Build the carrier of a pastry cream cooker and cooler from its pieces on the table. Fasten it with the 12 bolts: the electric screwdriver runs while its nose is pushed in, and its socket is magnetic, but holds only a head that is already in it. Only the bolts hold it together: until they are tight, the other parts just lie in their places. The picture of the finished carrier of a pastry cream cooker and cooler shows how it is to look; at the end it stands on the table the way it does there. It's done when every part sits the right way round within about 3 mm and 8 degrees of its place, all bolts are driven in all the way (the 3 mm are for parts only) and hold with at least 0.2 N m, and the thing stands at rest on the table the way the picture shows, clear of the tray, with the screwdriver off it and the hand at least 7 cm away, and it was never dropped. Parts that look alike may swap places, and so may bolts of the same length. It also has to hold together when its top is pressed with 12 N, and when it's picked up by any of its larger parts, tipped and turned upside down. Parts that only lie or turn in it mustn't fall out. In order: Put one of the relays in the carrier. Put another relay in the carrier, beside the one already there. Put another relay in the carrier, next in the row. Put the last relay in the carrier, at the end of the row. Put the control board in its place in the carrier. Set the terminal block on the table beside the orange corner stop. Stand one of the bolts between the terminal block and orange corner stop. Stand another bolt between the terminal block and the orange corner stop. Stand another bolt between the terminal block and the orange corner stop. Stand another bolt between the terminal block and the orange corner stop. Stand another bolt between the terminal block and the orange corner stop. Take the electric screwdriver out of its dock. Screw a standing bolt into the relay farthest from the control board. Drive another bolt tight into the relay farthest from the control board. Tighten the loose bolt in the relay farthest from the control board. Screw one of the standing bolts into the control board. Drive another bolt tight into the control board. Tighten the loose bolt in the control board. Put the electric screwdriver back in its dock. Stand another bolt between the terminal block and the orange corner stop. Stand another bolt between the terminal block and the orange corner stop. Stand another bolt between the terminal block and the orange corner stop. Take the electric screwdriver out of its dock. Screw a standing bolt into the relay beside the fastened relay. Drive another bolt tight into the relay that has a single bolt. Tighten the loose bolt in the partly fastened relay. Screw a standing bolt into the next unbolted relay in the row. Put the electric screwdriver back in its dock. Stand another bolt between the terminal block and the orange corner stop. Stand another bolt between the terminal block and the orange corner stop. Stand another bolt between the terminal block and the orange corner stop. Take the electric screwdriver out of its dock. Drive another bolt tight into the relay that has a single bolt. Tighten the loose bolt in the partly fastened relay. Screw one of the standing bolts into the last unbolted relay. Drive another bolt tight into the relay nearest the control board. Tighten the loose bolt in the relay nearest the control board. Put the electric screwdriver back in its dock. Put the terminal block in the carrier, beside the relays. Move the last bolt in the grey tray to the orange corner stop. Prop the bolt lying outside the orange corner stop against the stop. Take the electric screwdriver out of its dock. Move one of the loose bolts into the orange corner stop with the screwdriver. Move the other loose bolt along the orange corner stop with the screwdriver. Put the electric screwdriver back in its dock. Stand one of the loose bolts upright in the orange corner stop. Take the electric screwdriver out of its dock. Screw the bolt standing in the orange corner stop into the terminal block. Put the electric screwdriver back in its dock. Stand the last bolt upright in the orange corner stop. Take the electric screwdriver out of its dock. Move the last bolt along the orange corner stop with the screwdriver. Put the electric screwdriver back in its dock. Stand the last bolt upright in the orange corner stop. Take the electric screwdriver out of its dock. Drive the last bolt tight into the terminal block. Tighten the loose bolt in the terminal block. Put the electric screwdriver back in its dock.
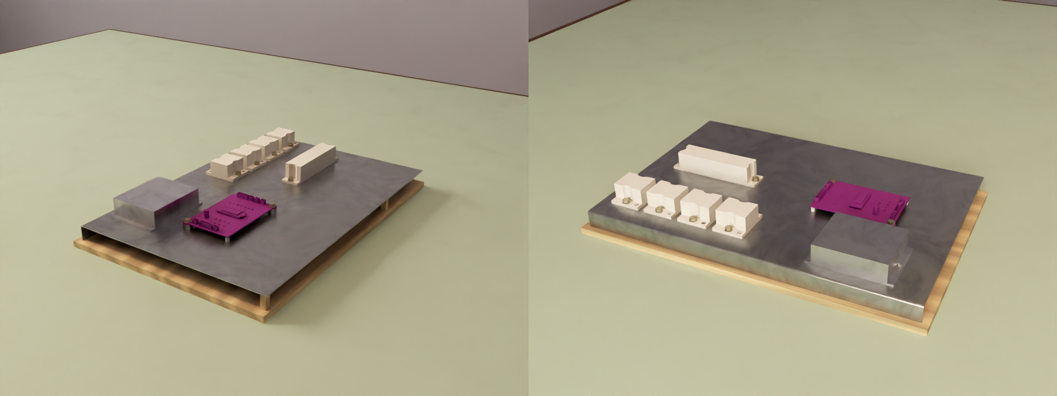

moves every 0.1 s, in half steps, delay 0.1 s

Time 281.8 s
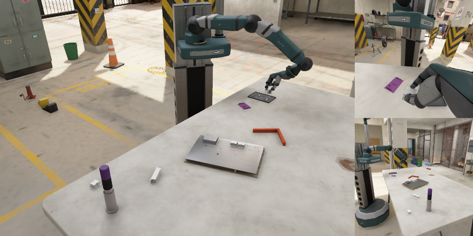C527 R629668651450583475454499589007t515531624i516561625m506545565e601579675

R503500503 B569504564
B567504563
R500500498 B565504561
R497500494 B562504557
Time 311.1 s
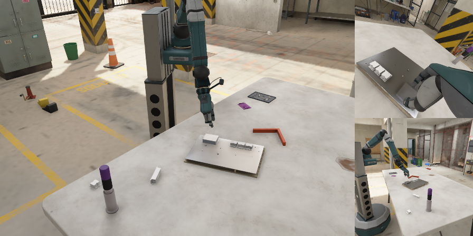C527 R538666564529595510479516404020t515523624i515571625m507544574e516535629

R509500505 B429494582
R507500504500498500500 B427494583
B427494582
R503500503 B427494583
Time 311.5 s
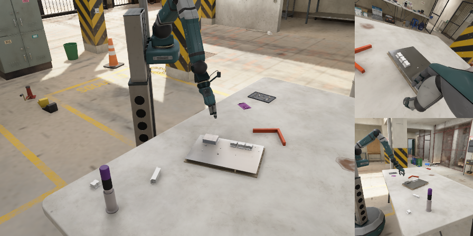C527 R541666588525595518509516402020t515523624i515571625m507544574e499535645

B428494583
R503500501 B428494583
R501500497 B428494582
B430494580
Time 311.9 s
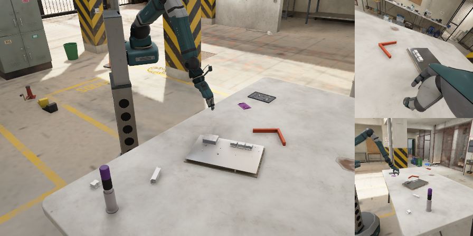C527 R537666609519595524534516407020t515523624i515571625m507544574e481535653

R498500494 B431494579
R499500492500502500500 B433494576
R497502488 B436495573
R495500487500502500500 B439495568
